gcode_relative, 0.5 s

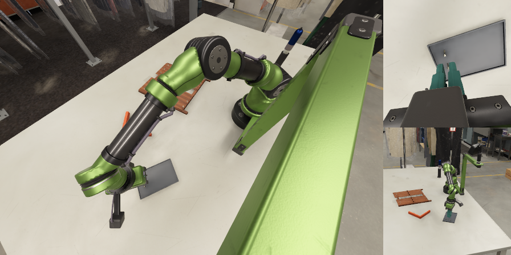R 189 517 50, 4 -3 -100, -59 -81 1, 10. Camera 19 448 528, 28 -38 -88, -80 -59 0

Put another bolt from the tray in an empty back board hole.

G91 G1 X-10.9 Y7.9 Z-11.8 A0.0 B0.0 C0.0 S9.8
